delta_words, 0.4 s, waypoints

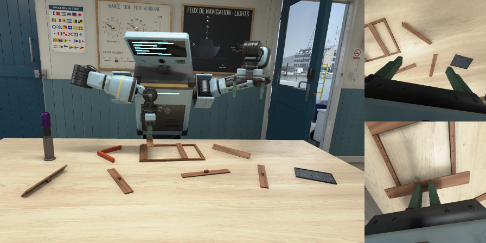R -147 344 1097, 0 100 0, 16 0 -99, 17. L 309 122 1078, 0 100 0, 94 -1 -33, 110. Base. Camera 1194, 1 23 97, 100 -4 0

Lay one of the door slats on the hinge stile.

R right 0 tipaway 0 close 17 L near 1 tipaway 0 B497512500
